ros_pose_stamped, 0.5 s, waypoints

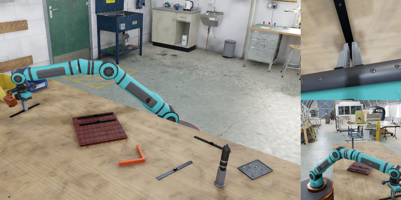R 771 -703 17, -1 0 -100, -9 100 0, 7. Base. Camera 1671 808 858, -77 -47 -43, -54 84 5
pose: {position: {x: 0.7714, y: -0.7031, z: 0.0171}, orientation: {x: 0.043, y: -0.999, z: 0.002, w: 0.003}}
gripper: {position: 0.0068}
base: {forward: 0.0000, left: 0.0000, turn_left: 0.000}

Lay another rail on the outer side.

pose: {position: {x: 0.7660, y: -0.6646, z: 0.0862}, orientation: {x: 0.119, y: -0.993, z: 0.001, w: 0.004}}
gripper: {position: 0.0000}
